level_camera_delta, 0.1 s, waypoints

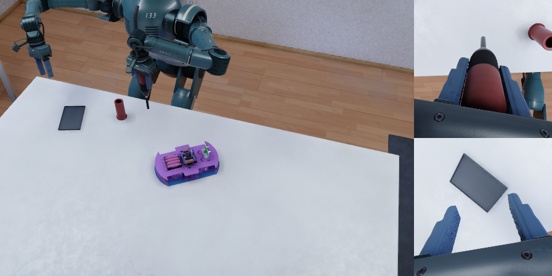R -678 1173 1426, 13 93 -35, -72 33 61, 60. L -247 1130 1309, 2 100 0, -84 1 55, 35. Base. Camera 1378, 0 74 67, 100 0 0

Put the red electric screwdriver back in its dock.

R455483525489480536500 L432490533500501501465 B500500500
